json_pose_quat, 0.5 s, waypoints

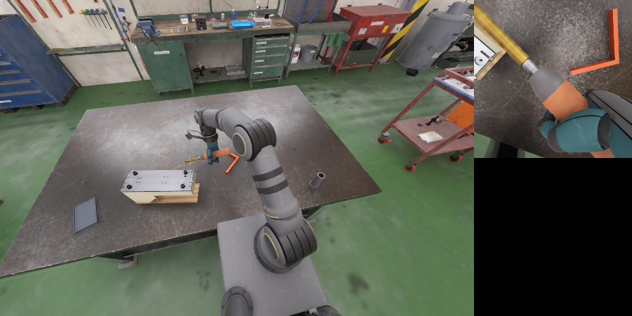R 409 168 965, -88 9 -47, 42 -32 -85, 0, tips 30 55 86, 16 30 60, 5 29 59. Base. Camera 12 145 1549, 58 -12 -81, -20 -98 0
{"arm": {"position": [0.409, 0.168, 0.965], "rotation": [0.331, -0.710, -0.478, 0.396], "gripper": 0.000, "thumb": [0.030, 0.055, 0.086], "index": [0.016, 0.030, 0.060], "middle": [0.005, 0.029, 0.059]}, "base": [0.000, 0.000, 0.000]}

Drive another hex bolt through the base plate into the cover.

{"arm": {"position": [0.373, 0.156, 0.951], "rotation": [0.332, -0.709, -0.477, 0.399], "thumb": [0.028, 0.058, 0.083], "index": [0.019, 0.038, 0.045], "middle": [0.005, 0.039, 0.047]}}
